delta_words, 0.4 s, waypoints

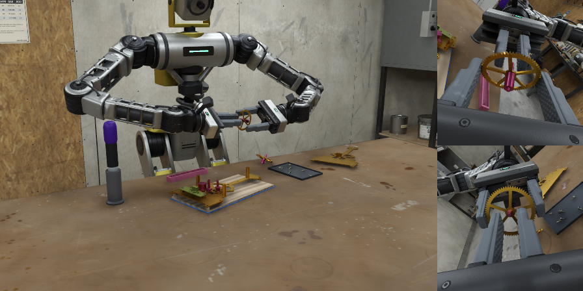R 50 274 1348, 86 9 50, 40 49 -78, 17. L 79 280 1367, -89 4 -45, -41 -50 77, 64. Base. Camera 450, 0 25 97, 100 1 0

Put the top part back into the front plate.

R right 11 down 1 away 7 tipaway 0 L right 0 close 10 B500500500
